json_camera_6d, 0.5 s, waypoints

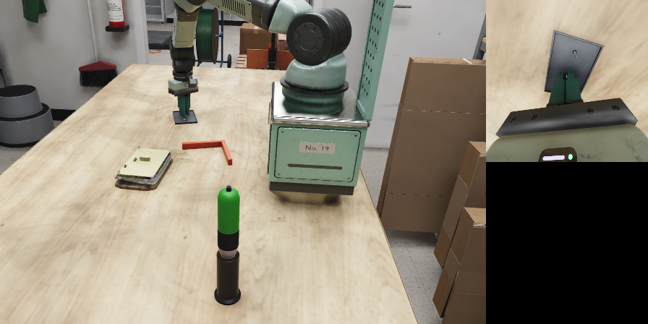R -211 -180 1472, -3 88 47, -78 28 -56, 6. Camera 563, 3 -88 -47
{"arm": {"position": [-0.211, -0.180, 1.472], "rotation": [0.628, 0.381, -0.678, -0.777, 0.278, -0.564], "gripper": 0.006}}

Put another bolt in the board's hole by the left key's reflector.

{"arm": {"position": [-0.212, -0.178, 1.473], "rotation": [0.629, 0.381, -0.678, -0.777, 0.278, -0.565], "gripper": 0.000}}
